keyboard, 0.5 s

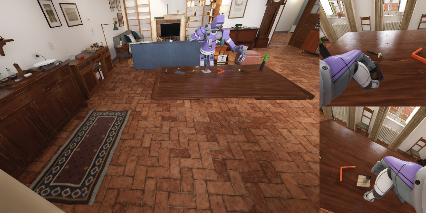R 688 443 2063, 17 98 11, -14 14 -98, 69, tips 15 5 124, 24 89 126, 6 89 125, -10 40 66. L 1190 722 2070, -50 86 -11, -19 2 98, 36, tips 16 -21 124, 24 -72 125, 6 -72 125, -10 -43 56. Base. Camera 1571, -3 59 81, 100 5 0

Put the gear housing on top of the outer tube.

R> d11 f30 s6 i11 e7 l16 x22 thumb 0 4 0 index 0 -2 0 middle 0 -4 0 ring 0 0 1 L> a93 r49 s1 k10 e3 j13 x15
